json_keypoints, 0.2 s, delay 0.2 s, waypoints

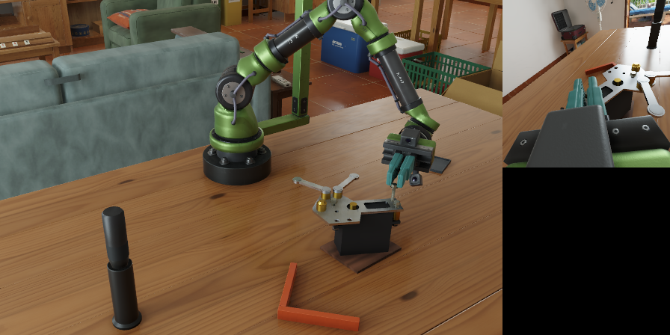R 434 85 147, 50 -86 -11, -87 -50 0, 9. Camera 1062 -653 647, -74 49 -46, 55 84 0
{"arm": {"points": [374.2, 187.9, 159.8, 446.3, 91.8, 146.8, 421.0, 77.3, 146.9]}}

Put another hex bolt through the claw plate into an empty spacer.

{"arm": {"points": [374.1, 186.8, 150.2, 443.3, 89.1, 137.2, 425.7, 78.8, 137.2]}}
